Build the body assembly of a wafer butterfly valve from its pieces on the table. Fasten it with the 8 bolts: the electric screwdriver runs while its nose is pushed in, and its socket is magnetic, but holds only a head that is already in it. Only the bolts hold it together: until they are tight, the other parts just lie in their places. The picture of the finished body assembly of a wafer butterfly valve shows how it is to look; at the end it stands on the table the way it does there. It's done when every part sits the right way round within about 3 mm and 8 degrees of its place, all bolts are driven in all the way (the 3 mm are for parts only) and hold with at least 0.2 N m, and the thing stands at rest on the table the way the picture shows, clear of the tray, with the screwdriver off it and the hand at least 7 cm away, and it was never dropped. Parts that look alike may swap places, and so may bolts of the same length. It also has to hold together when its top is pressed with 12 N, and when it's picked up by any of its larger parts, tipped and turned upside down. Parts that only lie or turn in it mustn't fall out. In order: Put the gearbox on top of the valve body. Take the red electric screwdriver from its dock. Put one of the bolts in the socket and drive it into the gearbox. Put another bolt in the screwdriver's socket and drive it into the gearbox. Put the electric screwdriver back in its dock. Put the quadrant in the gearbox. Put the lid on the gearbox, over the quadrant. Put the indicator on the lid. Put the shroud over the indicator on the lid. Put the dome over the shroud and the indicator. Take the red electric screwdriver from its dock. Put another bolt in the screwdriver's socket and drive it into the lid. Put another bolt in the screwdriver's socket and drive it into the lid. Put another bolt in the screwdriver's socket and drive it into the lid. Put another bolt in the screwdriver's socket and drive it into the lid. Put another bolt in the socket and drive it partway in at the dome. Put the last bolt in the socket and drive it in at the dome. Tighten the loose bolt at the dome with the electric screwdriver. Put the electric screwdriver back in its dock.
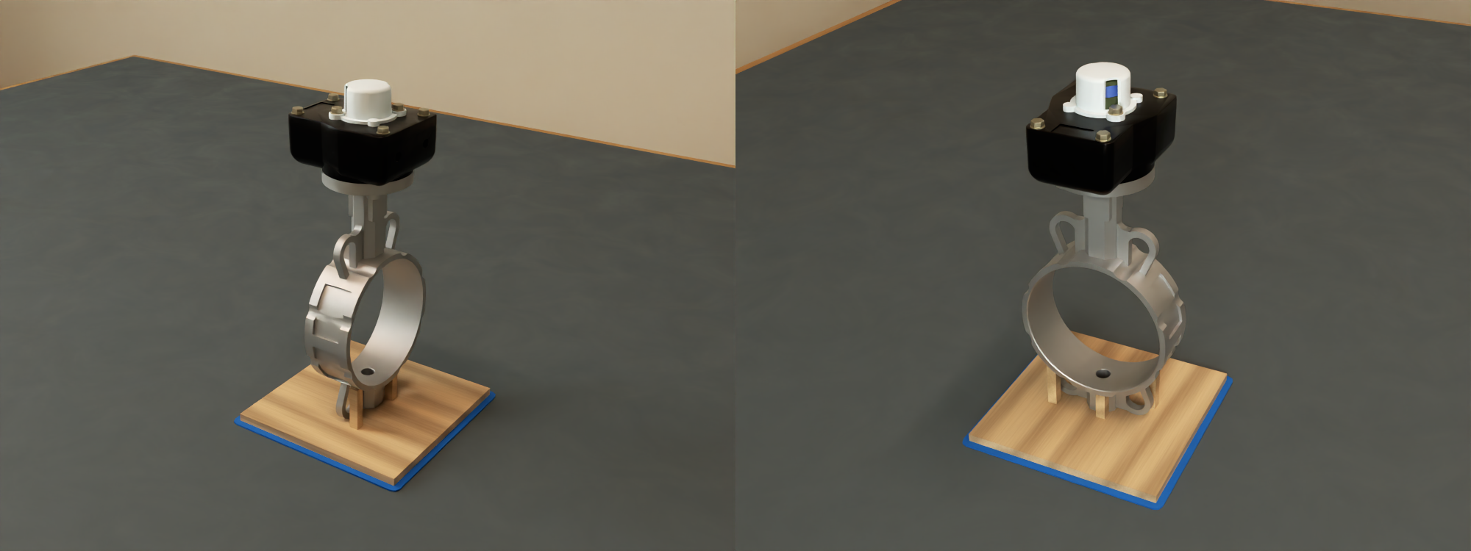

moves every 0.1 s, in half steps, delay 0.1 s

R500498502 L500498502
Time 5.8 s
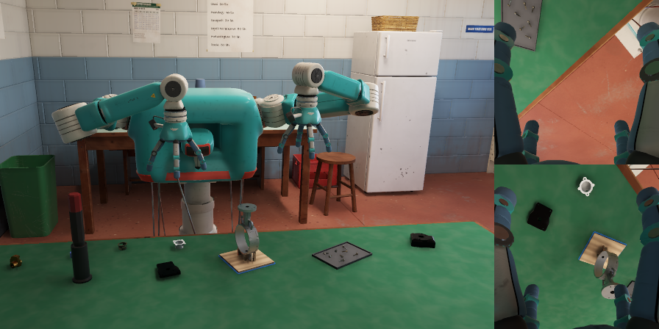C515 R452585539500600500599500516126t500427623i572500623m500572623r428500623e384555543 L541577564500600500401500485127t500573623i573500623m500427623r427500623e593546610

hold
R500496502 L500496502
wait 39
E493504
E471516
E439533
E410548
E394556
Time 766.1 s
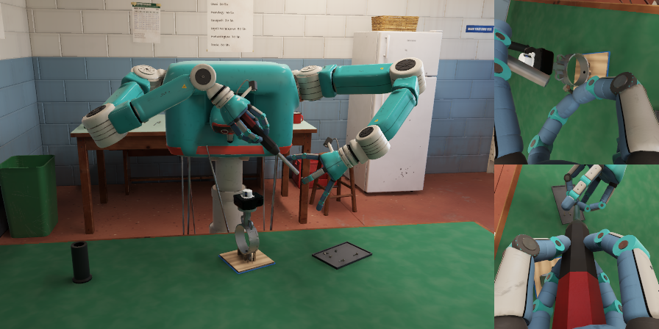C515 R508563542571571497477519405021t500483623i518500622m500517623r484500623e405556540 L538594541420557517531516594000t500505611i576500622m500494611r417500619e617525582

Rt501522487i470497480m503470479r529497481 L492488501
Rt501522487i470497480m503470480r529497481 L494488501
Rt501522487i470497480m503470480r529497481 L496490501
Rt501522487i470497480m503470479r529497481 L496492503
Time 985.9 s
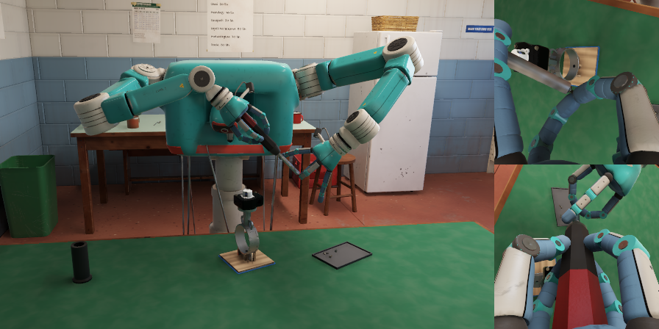C515 R508563542573568499487512402021t500483623i518500623m500518623r484500623e401548539 L536591541430570515528507596000t500505611i576500622m500495611r417500619e611511578

R500494502496496501500i470496480m498470479r530496480
R500494502i470496480m498470480r530496480
R500496502498498498500i470496480m498470480r530496480
Ri470496480m498470480r530496480
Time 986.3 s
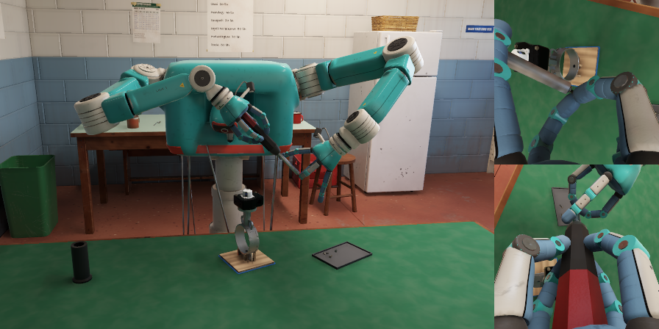C515 R508563542573569499487512401021t500483623i518500623m500518623r484500623e401548539 L536591541430570515528507596000t500505611i576500622m500495611r417500619e611511578

Ri470496480m498470479r530496480
Ri470496480m498470479r530496480
Ri470496480m498470479r530496480
Ri470496480m498470480r530496480
Ri470496480m498470480r530496480
Ri470496480m498470480r530496480
Ri470496480m498470479r530496480
Ri470496480m498470479r530496480
Ri470496480m498470480r530496480
Ri470496480m498470480r530496480
Ri470496480m498470480r530496480
Ri470496480m498470480r530496480
Ri470496480m498470480r530496480
Ri470496480m498470480r530496480
Ri470496480m498470480r530496480
Ri470496480m498470480r530496480
Ri470496480m498470480r530496480
Ri470496480m498470480r530496480
Ri470496480m498470480r530496480
Ri470496480m498470480r530496480
Ri470496480m498470480r530496480
Ri470496480m498470480r530496480
Ri470496480m498470480r530496480
Ri470496480m498470480r530496480
Ri470496480m498470480r530496480
Ri470496480m498470480r530496480
Ri470496480m498470480r530496480
Ri470496480m498470480r530496480
Ri470496480m498470480r530496480
Ri470496480m498470480r530496480 Lt500494495
Ri470496480m498470480r530496480 Lt500494496m500512488
Ri470496480m498470480r530496480 Lt500495496m500512489
Ri470496480m498470480r530496480 Lt500495497m500511490
Ri470496480m498470480r530496480 Lt500496497m500509492
Ri470496480m498470480r530496480 Lt500499499m500504497r499500500
Ri470496480m498470480r530496480 Lt500501500m500499500
Ri470496480m498470480r530496480 Lt500502500m500498500
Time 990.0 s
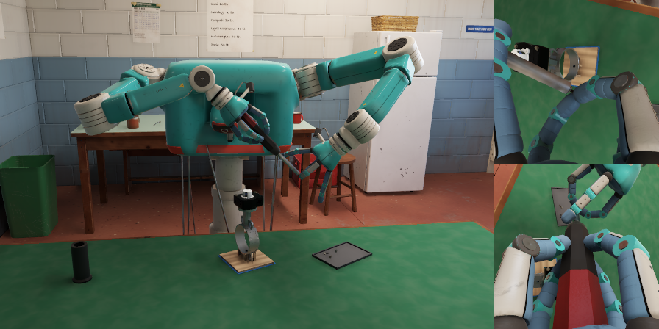C515 R508563542573569499488511401021t500483623i518500623m500518623r484500623e401548539 L536591541430570515528507596000t500506611i576500622m500495611r417500619e611511578

Ri470496480m498470480r530496480 Lt500503500m500496500
Ri470496480m498470480r530496480 Lt500504500m500495500r501500501
Ri470496480m498470480r530496480 Lt500504500i501500499r500500501
Ri470496480m498470480r530496480
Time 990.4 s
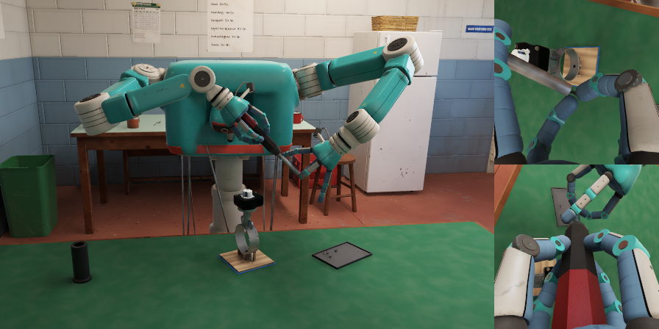C515 R508563542573569499488511401021t500483623i518500623m500518623r484500623e401548539 L536591541430570515528507596007t500510611i576500622m500490611r417500619e610511578

Ri470496480m498470480r530496480 Li507500497r496500497
Ri470496480m498470480r530496480 Li511500494r492500494
R498494502i470496480m498470480r530496480 Li512500493r493500495
Rt499521487i470496480m498470480r530496480 L500498502i511500493r488500491
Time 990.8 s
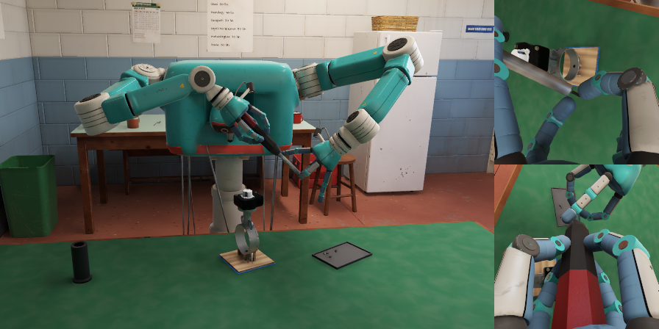C515 R508563542573568499488511401021t500483623i518500622m500518623r484500623e401548539 L536591541430570515528507596009t500511611i585500617m500489611r415500617e610511578

Ri470496480m498470480r530496480 L500500500i510500492
Ri470496480m498470480r530496480 L502500500i508500494r492500494
Ri470496480m498470480r530496480 L504500501
Ri470496480m498470480r530496480 L507502503r498500498
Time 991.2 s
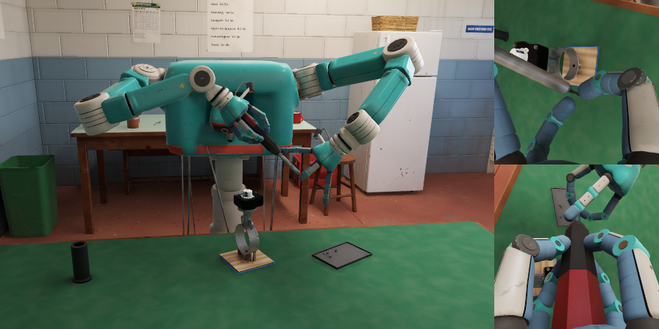C515 R508563542573568499488511401021t500483623i518500622m500518623r484500623e401548539 L537592541430570515528507596009t500511611i595500609m500489611r406500610e611511578

Ri470496480m498470480r530496480 L507502503r498500498
Ri470496480m497470480r530496480
Ri470496480m497470480r530496480
Ri470496480m497470480r530496480
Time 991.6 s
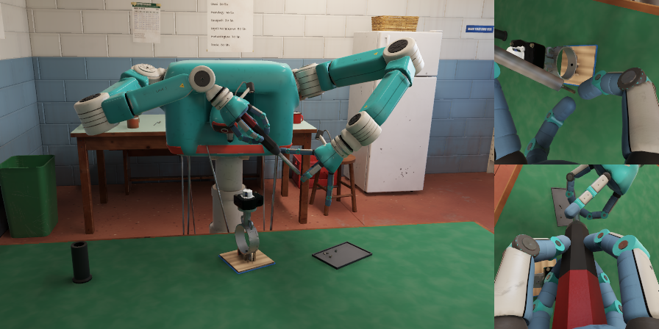C515 R508563542573568499488511401021t500483623i518500622m500518623r484500623e401548539 L538593541430570515528507596009t500511611i596500609m500489611r404500609e611512578

Ri470496480m497470480r530496480
Ri470496480m497470480r530496480
Ri470496480m497470480r530496480
Ri470496480m497470480r530496480
Ri470496480m497470480r530496480
Ri470496480m497470480r530496480
Ri470496480m497470480r530496480
Ri470496480m497470480r530496480
Ri470496480m497470480r530496480
Ri470496480m497470480r530496480
Ri470496480m497470480r530496480
Ri470496480m497470480r530496480
Ri470496480m497470480r530496480
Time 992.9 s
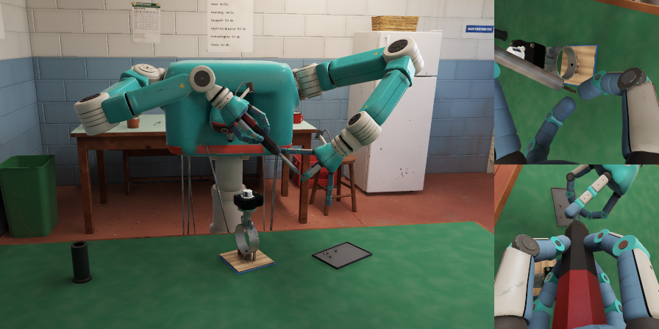C515 R508563542573568499488511401021t500483623i518500622m500518623r484500623e401548539 L538593541430570515528507596009t500511611i596500609m500489611r404500608e611512578

Ri470496480m497470480r530496480
Ri470496480m497470480r530496480
Ri470496480m497470480r530496480
Ri470496480m497470480r530496480
Ri470496480m497470480r530496480
Rt499521488i470496480m497470480r530496480
Rt499521488i470496480m497470480r530496480
Ri470496480m497470480r530496480
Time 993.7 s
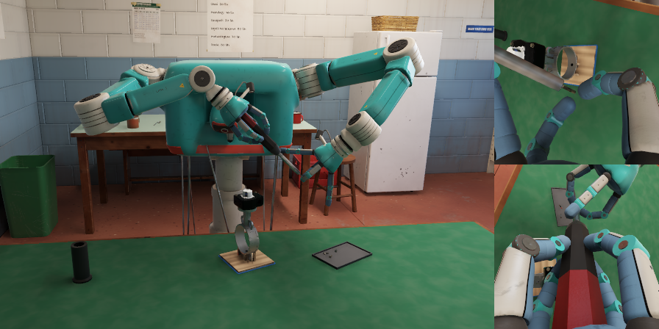C515 R508563542573568499488511401021t500483623i518500622m500518623r484500623e401548539 L538593541430570515528507596009t500511611i596500609m500489611r404500608e611512578

Ri470496480m497470480r530496480
Ri470496480m497470480r530496480
Ri470496480m497470480r530496480
Ri470496480m497470480r530496480
Ri470496480m497470480r530496480
Ri471496480m497470480r530496480
Ri471496480m497470480r530496480
Ri470496480m497470480r530496480
Ri470496480m497470480r530496480
Ri470496480m497470480r530496480
Ri471496480m497470480r530496480
Ri471496480m497470480r530496480
Ri471496480m497470480r530496480
Ri470496480m497470480r530496480
Ri470496480m497470480r530496480
Ri471496480m497470480r530496480
Ri471496480m497470480r530496480
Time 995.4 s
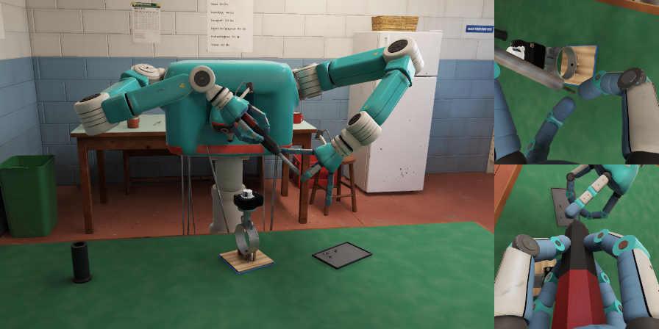C515 R508563542573568499488511401021t500483623i518500622m500518623r484500623e401548539 L538593541430570515528507596009t500511611i596500609m500489611r404500608e611512578

Ri471496480m497470480r530496480
Ri471496480m497470480r530496480
Ri471496480m497470480r530496480
Ri471496480m497470480r530496480
Ri471496480m497470480r530496480
Ri471496480m497470480r530496480
Ri471496480m497470480r530496480
R500492498499500508500i471496480m497470480r530496480 L511490504500502500500
R501486492500500520500i471496480m497470480r530496480 L527476505498504500500
R504482487499500529500i471496480m497470480r530496480 L535474504494512503500t500505500m500495500
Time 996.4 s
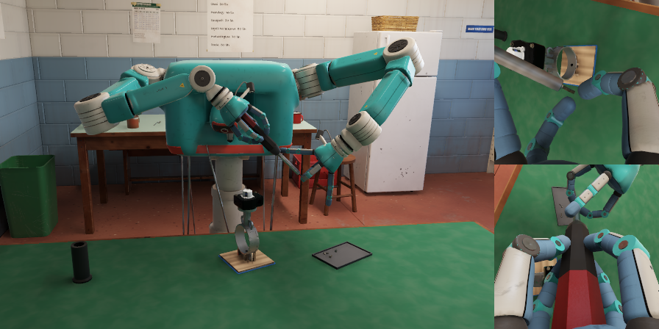C515 R508563542571570499487511401021t500483623i518500622m500518623r484500623e401547538 L538592541430570516528507596009t500511611i596500609m500489611r404500608e611512579

R506480487500500535500i471496480m497470480r530496480 L527488503491524508500
R503480483500500536500i471496480m497470480r530496480 L514504502490532512500
R503480483500500536500i471496480m497470480r530496480 L506510499488534512500
R503478485500500535500t499521487i471496480m497470480r530496479 L504512499488534512500
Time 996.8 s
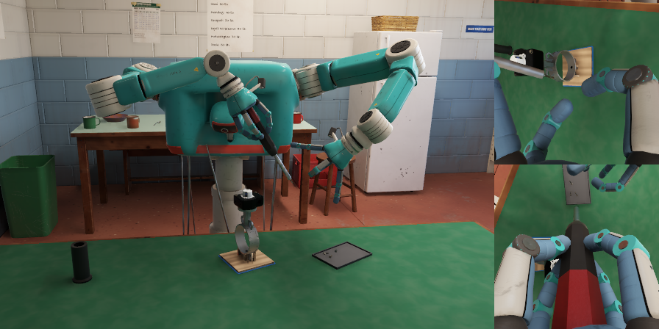C515 R509560538552585499485508401021t500483623i518500622m500518623r484500623e411535536 L544590541430568522542514590018t500516611i596500609m500485611r404500608e613514581

R504478487500500535500t499521487i471496480m497470480r530496479 L504514499488534512500
R504480487500500536500t499521487i471496480m497470480r530496479 L504514499488534512500
R503480485500500536500i470496480m497470480r530496480 L506514499488534512500
R503484485500500536500i470496480m497470480r530496480 L506514499488534512500
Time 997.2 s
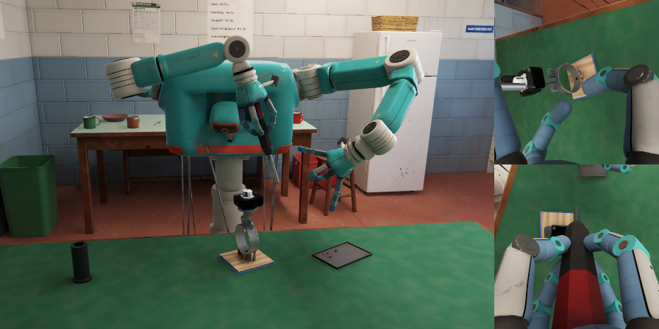C515 R509557535528596499484504401021t500483623i518500622m500518623r484500623e424524537 L545594541431563535561526575019t500516611i596500609m500484611r404500608e611520576

R503490485500500535500t499521488i470496480m497470480r530496479 L504512499488534512500
R504502489501500526500t499521488i471496480m497470480r531496479 L502512498488534510500
R503518493500500514500i470496480m497470480r531496479 L502514498488534510500
R500520498i470496480m497470480r531496479 L500514500488536512500
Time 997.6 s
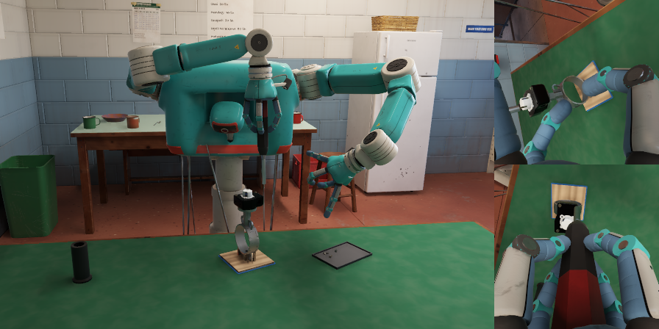C515 R509556531504600500483501401021t500483623i518500622m500518623r484500623e437518541 L546597540436561546575538554019t500516611i596500609m500484611r404500608e608526571

R500508500498500500500i470496480m497470480r531496479 L500512500488534512500
Ri470496480m497470480r530496479 L502512500488534512500
R501494504i470496480m497470480r530496479 L504512501488534512500
Ri470496480m497470480r531496479 L504512499488534512500
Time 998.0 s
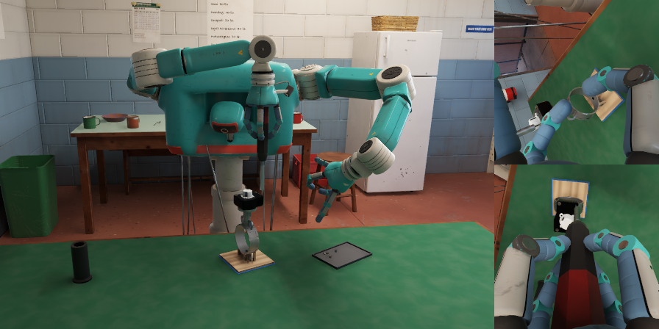C515 R509559530502600500483500401021t500483623i518500622m500518623r484500623e438519541 L547601540443560557582549530019t500516611i596500609m500484611r404500608e603531567

Ri470496480m497470480r531496479 L504512499488534510500
Ri470496480m497470480r531496479 L504514499488534510500
Ri470496480m497470480r530496479 L504512501488534512500
Ri470496480m497470480r530496479 L502512502488534512500
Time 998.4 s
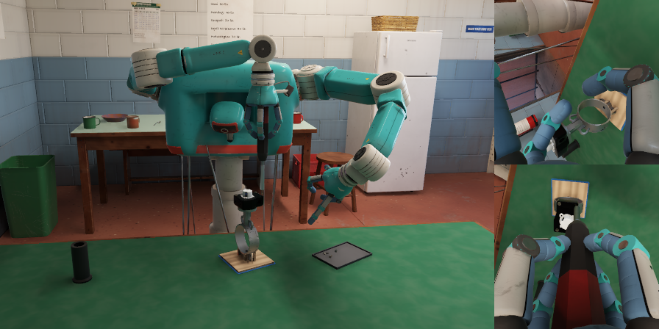C515 R509559531502600500483500401021t500483623i518500622m500518623r484500623e438519541 L548604539455561565581559501019t500516611i596500609m500484611r404500608e598536562

Ri470496480m497470480r531496479 L502512500488534512500
Ri470496480m497470480r531496479 L502512500488534512500
Ri470496480m497470480r531496479 L502512500488534512500
Ri470496480m497470480r530496479 L502512502488534510500
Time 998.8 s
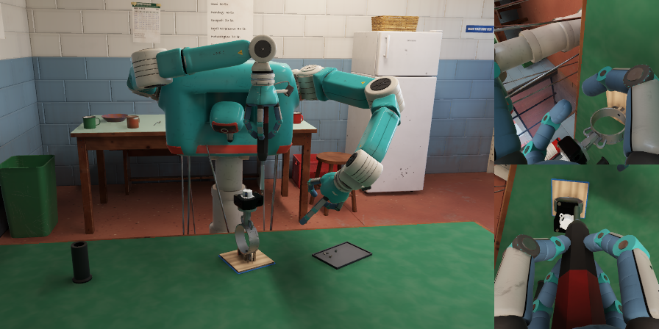C515 R509559531502600500483500401021t500483623i518500622m500518623r484500623e438519541 L549608539467563570572565476019t500516611i596500609m500484611r404500608e593539560

Ri470496480m497470480r530496479 L502512502486534511500
Ri470496480m497470480r531496479 L502512500486534513500
Ri470496480m497470480r531496479 L502512500488534512500
Ri470496480m497470480r531496479 L504514499488534512500
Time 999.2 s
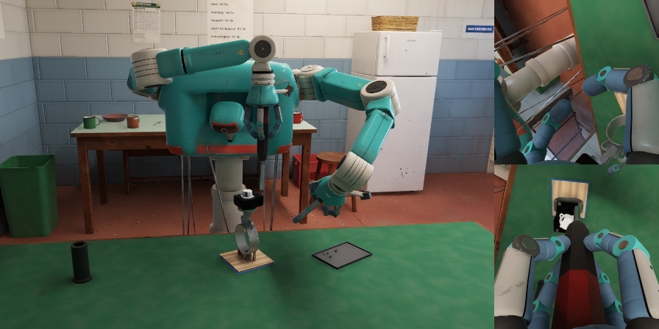C515 R509559531502600500483500401021t500483623i518500622m500518623r484500623e438519541 L550610539477567571559567455019t500516611i596500609m500484611r404500608e591540558

Ri470496480m497470480r530496479 L502514500488534512500
Ri470496480m497470480r530496479 L502514500488534512500
Ri470496480m497470480r531496479 L504512499488534512500
Ri470496480m497470480r531496479 L504512501488534512500
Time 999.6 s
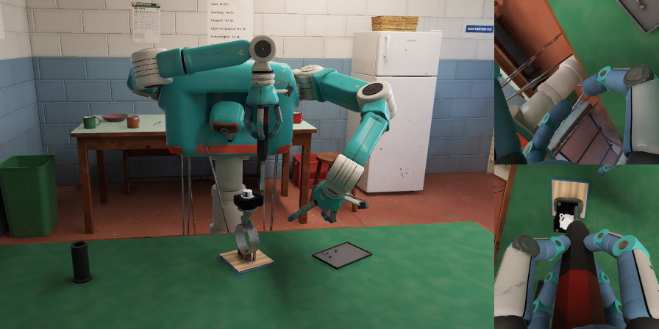C515 R509559531502600500483500401021t500483623i518500622m500518623r484500623e438519541 L551614538489571569539567437019t500516611i596500609m500484611r404500608e588541557

Ri470496480m497470480r531496479 L504512501488534510500e493494495
Ri470496480m497470480r530496479 L504512499488534510500
Ri470496480m497470480r530496479 L502512500486534513500
Ri470496480m497470480r531496479 L502512502486534513500
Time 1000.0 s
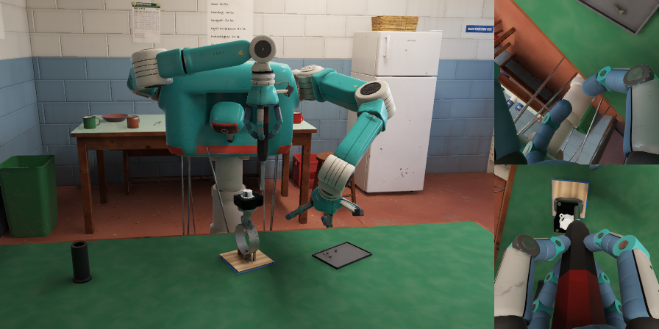C515 R509559531502600500483500401021t500483623i518500622m500518623r484500623e438519541 L552618538500577564515564424019t500516611i596500609m500484611r404500608e587541556

Ri470496480m497470480r531496479 L504512501488534512500
Ri470496480m497470480r531496479 L504512501488534512500
Ri470496480m497470480r530496479 L504514499488534512500
Ri470496480m497470480r530496479 L504514499488534512500
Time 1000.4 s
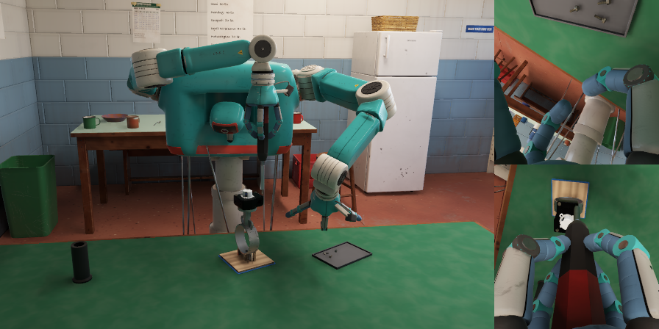C515 R509559531502600500483500401021t500483623i518500622m500518623r484500623e438519541 L553622537508583555485555418019t500516611i596500609m500484611r404500608e589540557

Ri470496480m497470480r531496479 L504514501488534512500
Ri470496480m497470480r531496479 L506512501488534512500
Ri470496480m497470480r531496479 L506510501488534510500
Ri470496480m497470480r530496479 L505510503488534512500
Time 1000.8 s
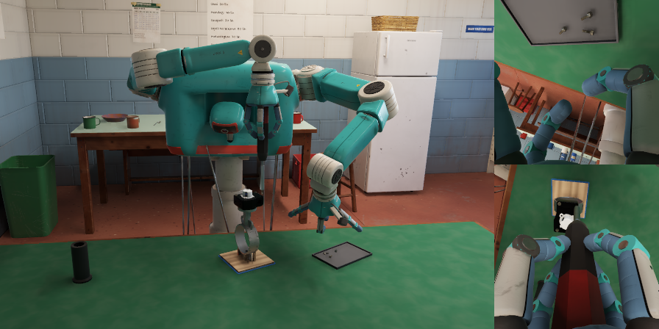C515 R509559531502600500483500401021t500483623i518500622m500518623r484500623e438519541 L554625537513588546463547420019t500516611i596500609m500484611r404500608e590540558

Ri470496480m497470480r530496479 L505512503488534512500
Ri470496480m497470480r531496479 L504512501486534513500
Ri470496480m497470480r531496479 L504512501488534512500
Ri470496480m497470480r531496479 L504512501488534512500
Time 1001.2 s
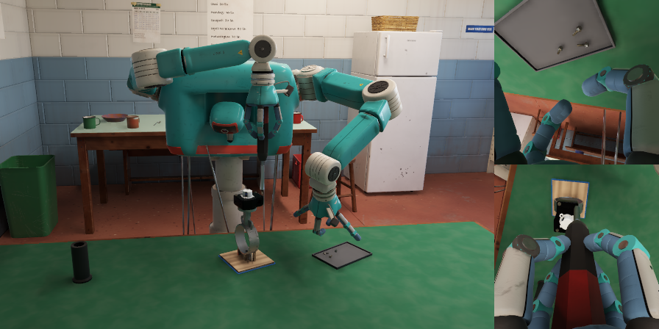C515 R509559531502600500483500401021t500483623i518500622m500518623r484500623e438519541 L555628536515593534439535429019t500516611i596500609m500484611r404500608e593540560

Ri470496480m497470480r530496479 L505514503488534512500
Ri470496480m497470480r530496479 L505514503488534512500
Ri470496480m497470480r531496479 L504512501488534512500
Ri470496480m497470480r531496479 L504512501488534512500
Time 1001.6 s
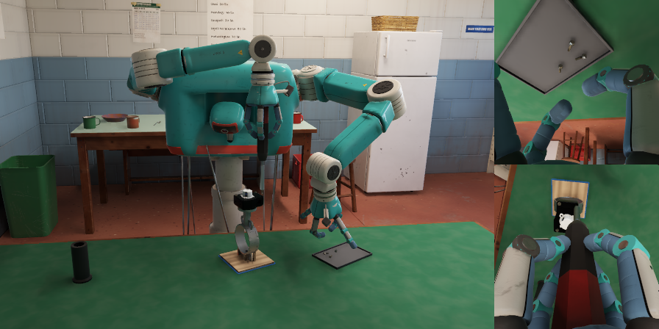C515 R509559531502600500483500401021t500483623i518500622m500518623r484500623e438519541 L556631536513597522420524445019t500516611i596500609m500484611r404500608e597540562

Ri470496480m497470480r531496479 L506512501488532512500e517496513
Ri470496480m497470480r530496479 L504514501488534512500
Ri470496480m497470480r530496479 L504514501486534513500
Ri470496480m497470480r531496479 L507518503488534512500
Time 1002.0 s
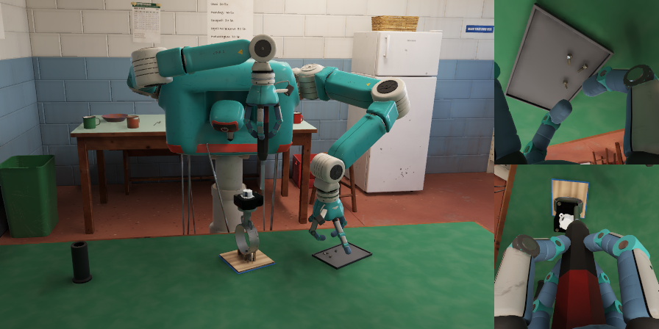C515 R509559531502600500483500401021t500483623i518500622m500518623r484500623e438518541 L557635536509599510407512465019t500516611i596500609m500484611r404500608e601540565

Ri470496480m497470480r531496479 L508522501488532512500
Ri470496480m497470480r531496479 L506532501490526510500
Ri470496480m497470480r530496479 L502538502495514505500
Ri470496480m497470480r530496479 L500532502
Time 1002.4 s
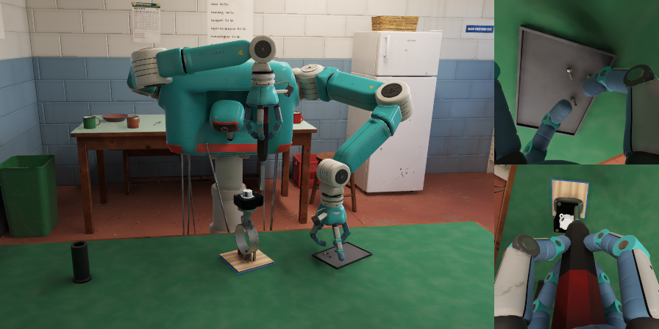C515 R509559531502600500483500401021t500483623i518500622m500518623r484500623e438518541 L558641536501600501401501487019t500516611i596500609m500484611r404500608e605542568

Ri470496480m497470480r531496479 L500514502
Ri470496480m497470480r531496479 L500500502
Ri470496480m497470480r531496479
Ri470496480m497470480r530496479
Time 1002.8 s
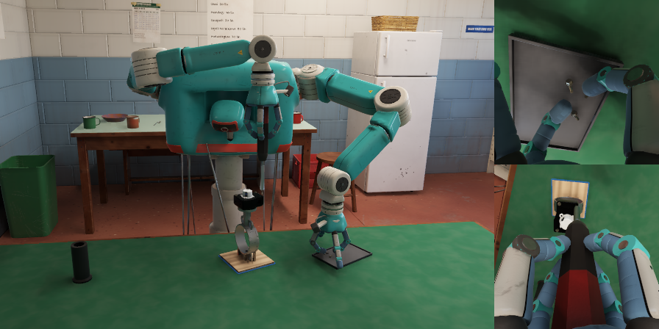C515 R509559531502600500483500401021t500483623i518500622m500518623r484500623e438518541 L558645535501600500401501489019t500516611i596500609m500484611r404500608e604546568

Ri470496480m497470480r530496479
Ri470496480m497470480r531496479
Ri470496480m497470480r531496479
Ri470496480m497470480r531496479
Ri470496480m497470480r530496479
Ri470496480m497470480r530496479
Ri470496480m497470480r531496479
Ri470496480m497470480r531496479
Ri470496480m497470480r531496479
Ri470496480m497470480r530496479
Ri470496480m497470480r530496479
Ri470496480m497470480r531496479
Ri470496480m497470480r531496479
Ri470496480m497470480r531496479
Ri470496480m497470480r530496479
Ri470496480m497470480r530496479
Ri470496480m497470480r531496479
Ri470496480m497470480r531496479
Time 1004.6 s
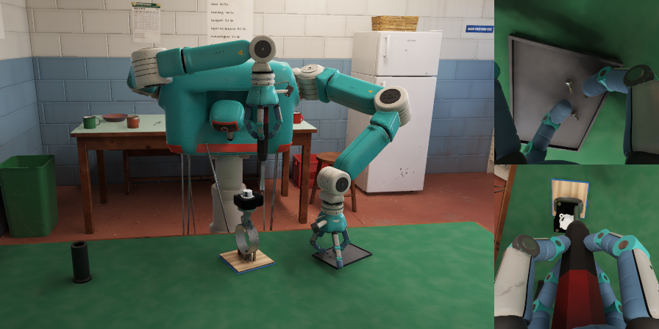C515 R509560531502600500483500401021t500483623i518500622m500518623r484500623e438518541 L558645535501600500401501489019t500516611i596500609m500484611r404500608e604546568

Ri470496480m497470480r531496479
Ri470496480m497470480r530496479
Ri470496480m497470480r530496479
Ri470496480m497470480r531496479
Ri470496480m497470480r531496479
Ri470496480m497470480r531496479
Ri470496480m497470480r530496479
Ri470496480m497470480r530496479
Ri470496480m497470480r531496479
Ri470496480m497470480r531496479
Ri470496480m497470480r531496479
Ri470496480m497470480r530496479
Ri470496480m497470480r530496479
Ri470496480m497470480r531496479
Ri470496480m497470480r531496479
Ri470496480m497470480r531496479
Ri470496480m497470480r530496479
Ri470496480m497470480r530496479
Ri470496480m497470480r531496479
Ri470496480m497470480r531496479
Ri470496480m497470480r531496479
Ri470496480m497470480r530496479
Ri470496480m497470480r530496479
Ri470496480m497470480r531496479
Ri470496480m497470480r531496479
Ri470496480m497470480r531496479
Ri470496480m497470480r530496479
Ri470496480m497470480r530496479
Ri470496480m497470480r531496479
Ri470496480m497470480r531496479
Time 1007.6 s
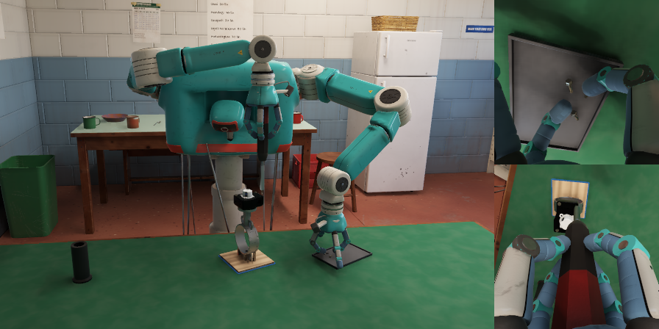C515 R509560531502600500483500401021t500483623i518500622m500518623r484500623e438518541 L558645535501600500401501489019t500516611i596500609m500484611r404500608e604546568

Ri470496480m497470480r531496479
Ri470496480m497470480r530496479
Ri470496480m497470480r530496479
Ri470496480m497470480r531496479
Ri470496480m497470480r531496479
Ri470496480m497470480r531496479
Ri470496480m497470480r530496479
Ri470496480m497470480r530496479
Ri470496480m497470480r531496479
Ri470496480m497470480r531496479
Ri470496480m497470480r531496479
Ri470496480m497470480r530496479
Ri470496480m497470480r530496479
Ri470496480m497470480r531496479
Ri470496480m497470480r531496479
Ri470496480m497470480r531496479
Ri470496480m497470480r530496479
Ri470496480m497470480r530496479
Ri470496480m497470480r531496479
Ri470496480m497470480r531496479
Ri470496480m497470480r531496479
Ri470496480m497470480r530496479
Ri470496480m497470480r530496479
Ri470496480m497470480r531496479
Ri470496480m497470480r531496479
Ri470496480m497470480r531496479
Ri470496480m497470480r530496479
Rt499521488i470496480m497470480r530496479
Rt499521488i470496480m497470480r531496479
Rt499521488i470496480m497470480r531496479
Ri470496480m497470480r531496479
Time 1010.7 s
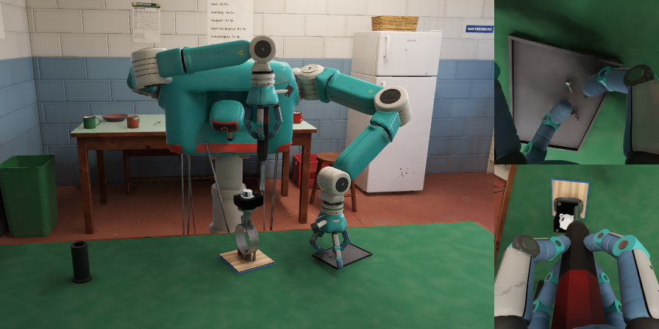C515 R509560531502600500483500401021t500483623i518500622m500518623r484500623e438518541 L558645535501600500401501489019t500516611i596500609m500484611r404500608e604546568

Ri470496480m497470480r531496479
Ri470496480m497470480r530496479
Ri470496480m497470480r530496479
Ri470496480m497470480r531496479
Ri470496480m497470480r531496479
Ri470496480m497470480r531496479
Ri470496480m497470480r531496479
Ri470496480m497470480r530496479
Ri470496480m497470480r530496479
Ri470496480m497470480r531496479
Ri470496480m497470480r531496479
Ri470496480m497470480r531496479
Ri470496480m497470480r531496479
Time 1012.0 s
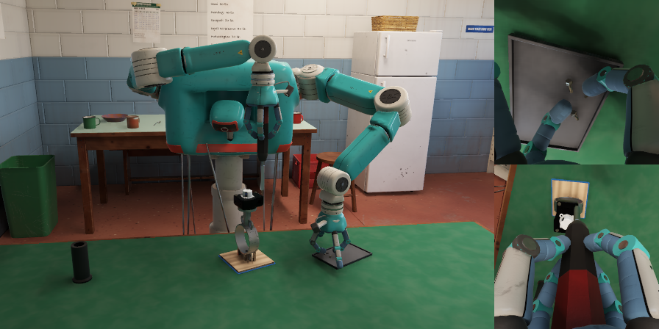C515 R509560531502600500483500401021t500483623i518500622m500518623r484500623e438518541 L558645535501600500401501489019t500516611i596500609m500484611r404500608e604546568

R498496502i470496480m497470480r530496479 L500500502500504500500
R497498505i470496480m497470480r530496479 L502508500498512500500
R497500505i470496480m497470480r531496479 L502514500498514500500
R498500502i470496480m497470480r531496479 L500514502
R500500502i470496480m497470480r531496479 L498510502
